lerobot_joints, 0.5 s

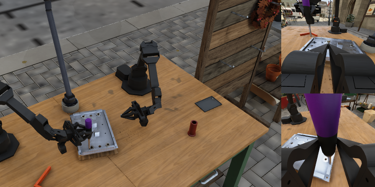R joints 27 8 112 84 53 69, 398 -119 954, 8 93 -37, 100 -9 -1, 31. L joints 24 25 110 90 81 44, 358 119 897, -30 -95 -11, -95 30 0, 2. Camera 1455 -764 2194, -58 52 -63, 63 77 7
{"right_j1.pos": 26.8, "right_j2.pos": 7.7, "right_j3.pos": 111.9, "right_j4.pos": 84.3, "right_j5.pos": 52.6, "right_j6.pos": 68.9, "right_grip.pos": 47, "left_j1.pos": 23.8, "left_j2.pos": 25.4, "left_j3.pos": 110.5, "left_j4.pos": 90.4, "left_j5.pos": 81.3, "left_j6.pos": 44.4, "left_grip.pos": 3}

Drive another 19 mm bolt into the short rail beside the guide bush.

{"right_j1.pos": 26.8, "right_j2.pos": 5.8, "right_j3.pos": 110.5, "right_j4.pos": 81.9, "right_j5.pos": 52.8, "right_j6.pos": 72.2, "right_grip.pos": 32, "left_j1.pos": 23.8, "left_j2.pos": 25.4, "left_j3.pos": 110.4, "left_j4.pos": 90.4, "left_j5.pos": 81.3, "left_j6.pos": 44.4, "left_grip.pos": 0}
